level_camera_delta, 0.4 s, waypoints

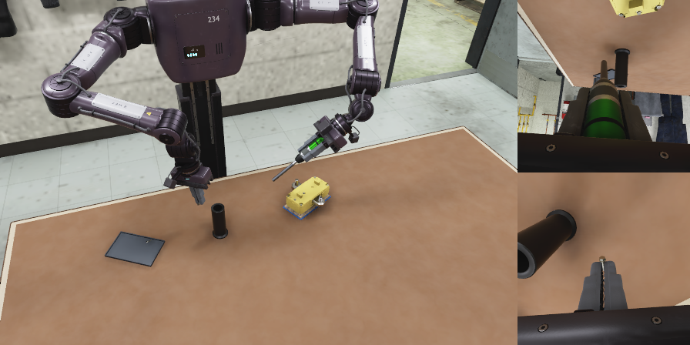R -186 883 907, 14 99 1, -92 13 37, 2. L 133 780 998, -77 59 -24, 30 0 -95, 29. Base. Camera 1736, -1 65 76, 100 1 0

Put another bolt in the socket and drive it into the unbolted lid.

R535494524491429497498 L499510504496500516471 B500500500
